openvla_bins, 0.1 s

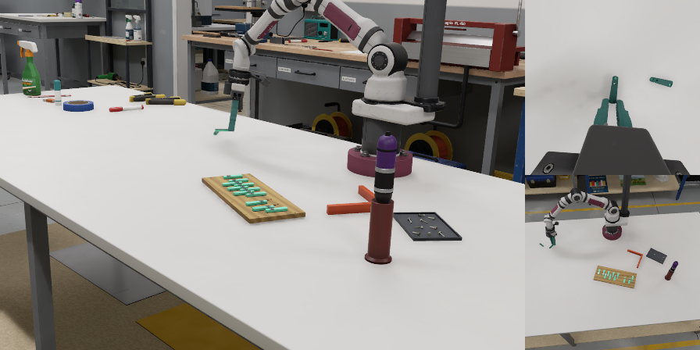R -95 -149 1996, -16 95 27, -7 -28 96, 13. Camera 1213, 2 -96 -27

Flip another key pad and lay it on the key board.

132 125 112 131 115 114 33
